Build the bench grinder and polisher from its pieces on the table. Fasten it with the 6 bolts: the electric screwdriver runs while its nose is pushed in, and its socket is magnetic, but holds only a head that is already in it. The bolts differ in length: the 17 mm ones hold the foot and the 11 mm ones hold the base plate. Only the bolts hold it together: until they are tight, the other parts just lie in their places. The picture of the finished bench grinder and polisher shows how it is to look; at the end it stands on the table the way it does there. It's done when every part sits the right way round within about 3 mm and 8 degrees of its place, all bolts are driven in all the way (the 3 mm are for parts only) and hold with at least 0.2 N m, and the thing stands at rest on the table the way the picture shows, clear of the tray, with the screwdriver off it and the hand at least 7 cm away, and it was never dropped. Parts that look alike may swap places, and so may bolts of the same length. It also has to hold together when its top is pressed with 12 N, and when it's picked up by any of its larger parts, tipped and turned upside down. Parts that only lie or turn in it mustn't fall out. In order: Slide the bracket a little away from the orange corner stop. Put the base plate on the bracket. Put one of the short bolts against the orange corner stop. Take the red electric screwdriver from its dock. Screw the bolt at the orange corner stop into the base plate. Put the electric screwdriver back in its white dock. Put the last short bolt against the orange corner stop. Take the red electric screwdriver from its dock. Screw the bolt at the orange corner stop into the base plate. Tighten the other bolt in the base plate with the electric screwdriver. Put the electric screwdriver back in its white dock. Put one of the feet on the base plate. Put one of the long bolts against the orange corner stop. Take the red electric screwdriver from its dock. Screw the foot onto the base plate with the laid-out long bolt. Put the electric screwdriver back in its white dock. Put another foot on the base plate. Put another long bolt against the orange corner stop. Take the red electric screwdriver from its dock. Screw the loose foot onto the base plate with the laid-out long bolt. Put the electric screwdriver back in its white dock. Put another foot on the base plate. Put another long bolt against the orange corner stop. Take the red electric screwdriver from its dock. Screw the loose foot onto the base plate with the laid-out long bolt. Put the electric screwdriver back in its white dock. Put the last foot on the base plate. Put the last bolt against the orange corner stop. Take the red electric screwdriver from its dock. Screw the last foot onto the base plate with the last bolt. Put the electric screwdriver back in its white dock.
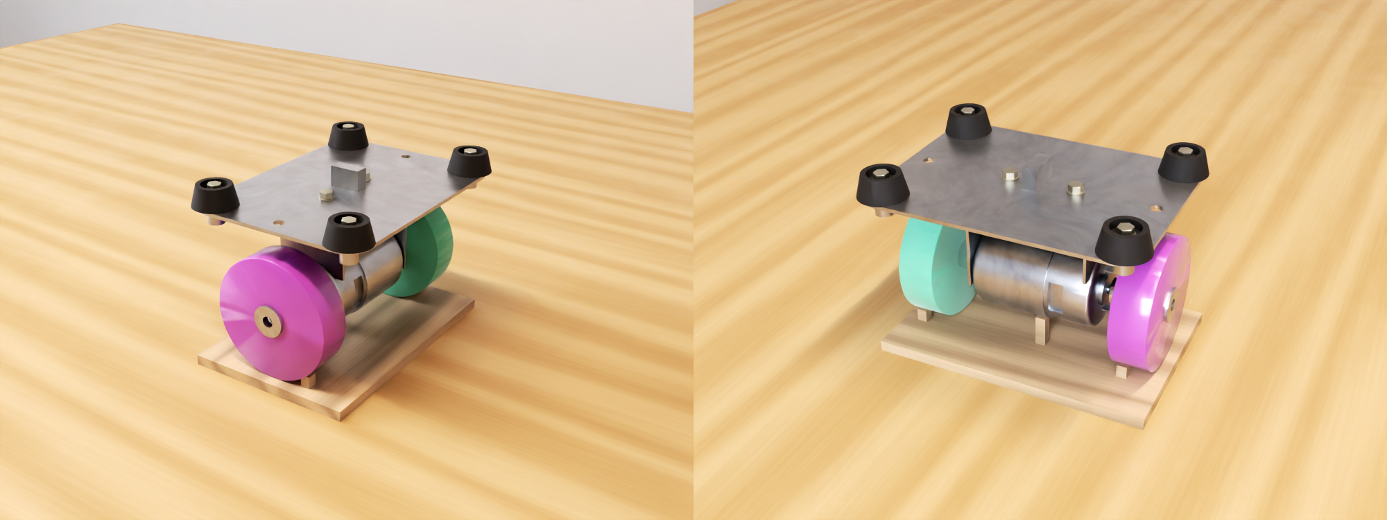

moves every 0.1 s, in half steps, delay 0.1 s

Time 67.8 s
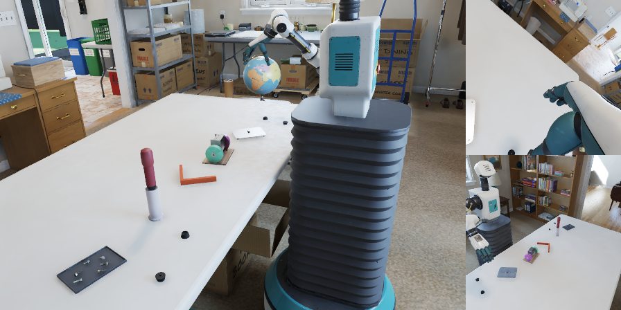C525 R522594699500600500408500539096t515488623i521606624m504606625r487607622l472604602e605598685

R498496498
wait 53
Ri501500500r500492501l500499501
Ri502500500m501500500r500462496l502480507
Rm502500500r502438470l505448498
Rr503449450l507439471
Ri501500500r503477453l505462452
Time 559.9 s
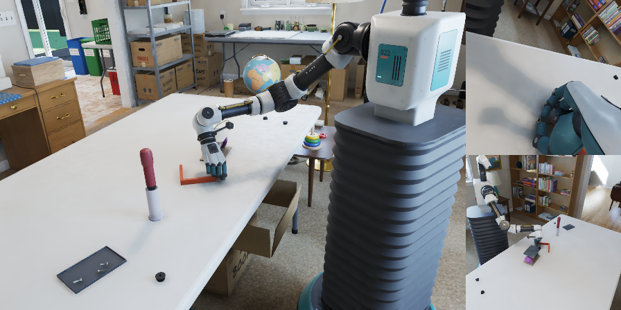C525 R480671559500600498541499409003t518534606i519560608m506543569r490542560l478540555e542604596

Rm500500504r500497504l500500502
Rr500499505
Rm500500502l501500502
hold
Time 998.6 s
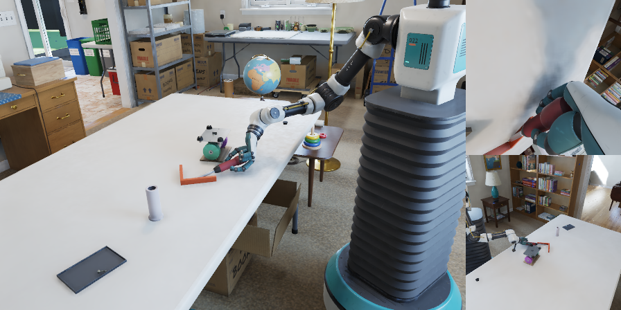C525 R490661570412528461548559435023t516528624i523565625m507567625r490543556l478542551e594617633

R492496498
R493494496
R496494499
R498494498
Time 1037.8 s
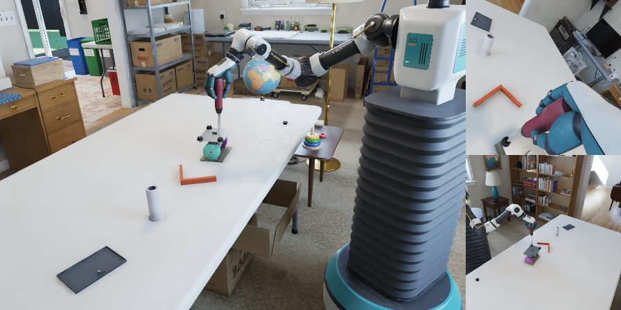C525 R482600593493600495408492463023t516528624i523565625m506567625r490543556l478542551e569592640

hold
hold
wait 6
R504494499
R506494499
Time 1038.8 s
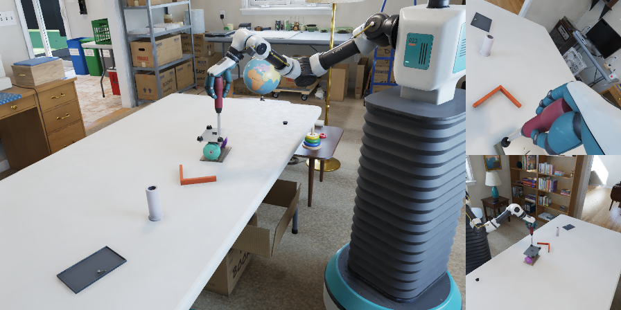C525 R482600593493600495408492463023t516528624i523565625m506567625r490543556l478542551e569592640

R506494501
R506494501
R504496501
hold
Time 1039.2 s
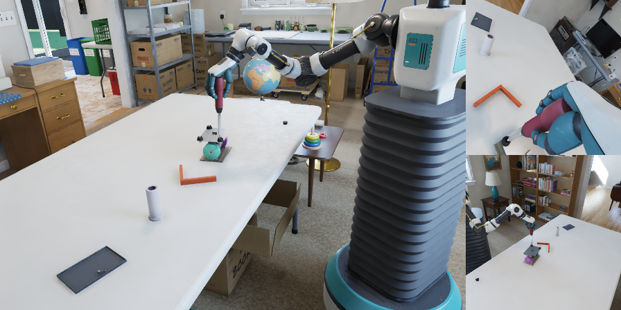C525 R482600593493600495408492463023t516528624i523565625m506567625r490543556l478542551e569592641

R504498499
R504498499t501518494
R504494499
hold
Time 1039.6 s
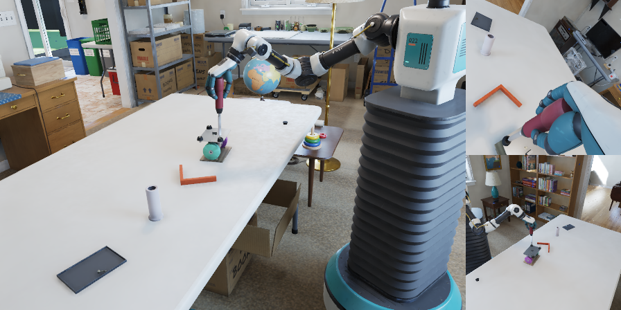C525 R482601593493600495408492463023t516528624i523565625m506567625r490543556l478542551e570592641

hold
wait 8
R502492500
R502490500
R502488498
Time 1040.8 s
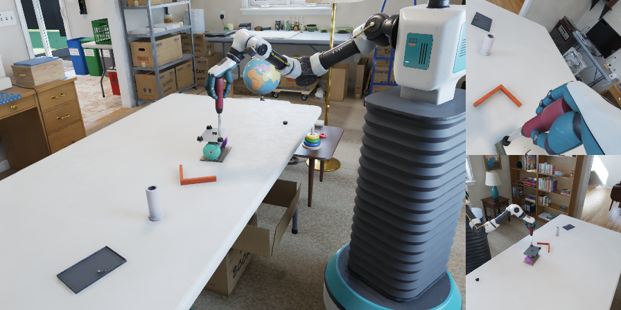C525 R482600594493600495408492463023t516528624i523565625m506567625r490543556l478542551e569592641

hold
hold
R504494501
hold
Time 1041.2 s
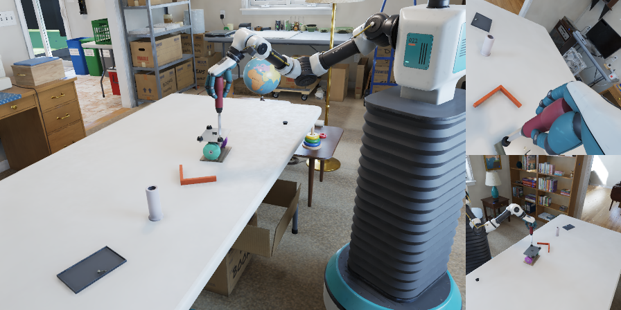C525 R482600593493600495408492463023t516528624i523565625m506567625r490543556l478542551e569592641

hold
hold
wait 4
R502494498
R503494496
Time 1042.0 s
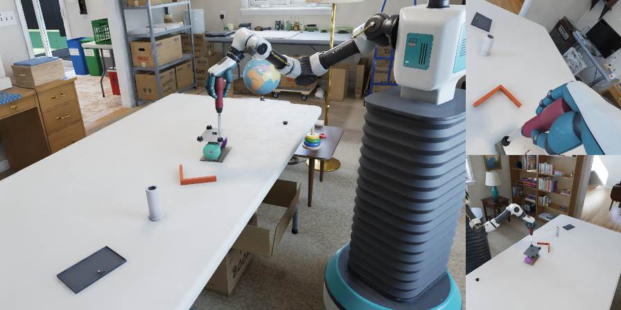C525 R482600593493600495408492463023t516528624i523565625m506567625r490543556l478542551e569592641

R503496496
hold
R504498501
R504500501
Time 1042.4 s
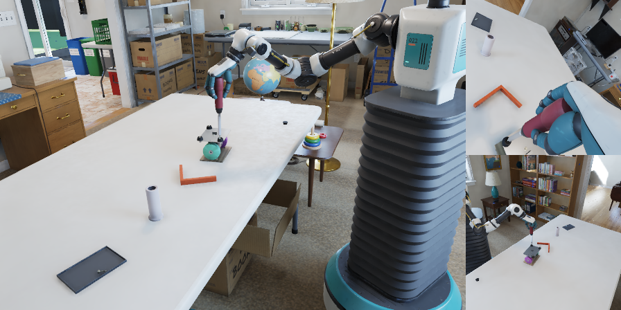C525 R482601593493600495408492463023t516528624i523565625m506567625r490543556l478542551e569592640

hold
R502494498
hold
hold
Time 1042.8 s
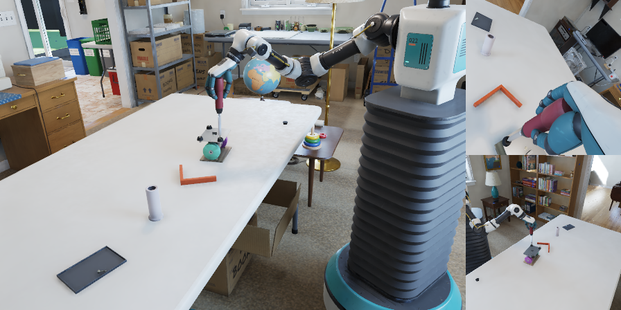C525 R482601593493600495408492463023t516528624i523565625m506567625r490543556l478542551e569592640

hold
hold
R504494501
hold
hold
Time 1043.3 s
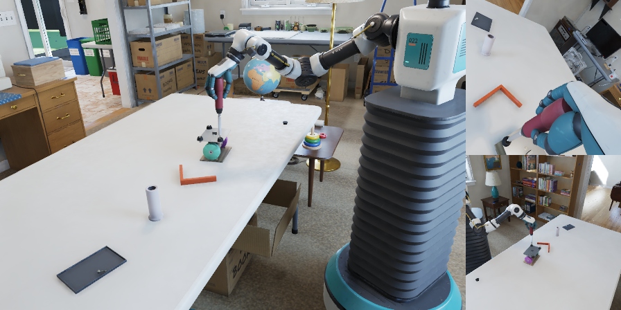C525 R482601593493600495408492463023t516528624i523565625m506567625r490543556l478542551e569592640

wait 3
R502490498
R502488498
hold
hold
